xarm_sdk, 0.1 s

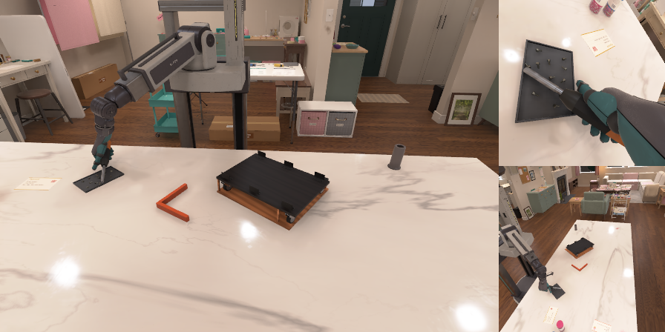R 496 -269 12, -19 36 -91, 24 -89 -40, 0, tips 64 97 78, 21 45 89, 5 36 83, -11 34 78, -28 41 74. Base. Camera 1412 359 573, -85 -7 -52, -8 100 -1
arm.set_servo_cartesian([496.2, -268.7, 12.5, -156.4, 4.7, 17.0])
arm.set_gripper_position(0)
arm.move_thumb(64.2, 96.9, 78.0)
arm.move_index(21.4, 45.2, 88.9)
arm.move_middle(5.3, 36.1, 82.6)
arm.move_ring(-10.6, 34.3, 78.0)
arm.move_little(-28.3, 41.4, 74.4)
base.move(0.0, 0.0, 0.0)

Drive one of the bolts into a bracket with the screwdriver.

arm.set_servo_cartesian([494.8, -244.7, 12.7, -156.4, 4.7, 7.4])
arm.move_thumb(64.2, 95.0, 80.5)
arm.move_index(21.5, 42.8, 84.3)
arm.move_middle(5.3, 35.8, 77.3)
arm.move_ring(-10.6, 33.7, 72.5)
arm.move_little(-28.3, 41.2, 73.2)
